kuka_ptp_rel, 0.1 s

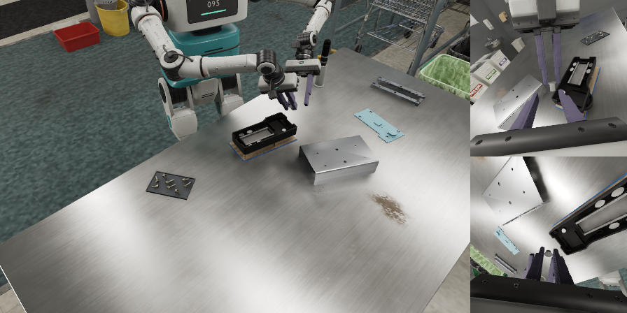R joints 75 1 -72 64 -93 75 -80, 505 147 917, -6 50 -86, -68 -65 -33, 22. L joints 33 76 -54 129 44 -29 9, 486 193 907, 67 -50 -56, -71 -65 -28, 52. Torso joints 347. Base. Camera 1407 -530 1745, -64 32 -70, 44 90 1

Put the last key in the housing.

R: PTP_REL {A1 0.52, A2 0.01, A3 -0.30, A4 0.15, A5 -0.08, A6 0.71, A7 -0.70}
R: GRIP(15.7)
L: PTP_REL {A1 0.90, A2 1.28, A3 0.06, A4 -1.54, A5 3.99, A6 -0.58, A7 -0.72}
L: GRIP(71.3)
